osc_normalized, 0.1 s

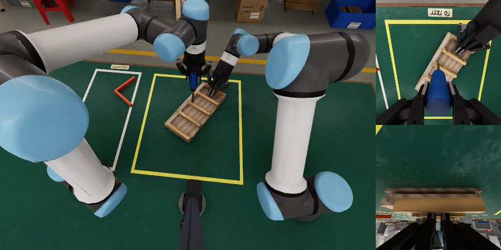R 531 -49 40, -62 37 -70, -51 -86 0, 8. L 462 42 214, 1 0 -100, 0 -100 0, 35. Camera -96 7 845, 47 5 -88, 11 -99 0

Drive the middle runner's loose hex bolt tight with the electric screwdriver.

[0.000, 0.000, 0.000, 0.000, 0.000, 0.000, 0.79, -0.006, -0.013, 0.035, 0.000, 0.000, 0.000, 0.53]
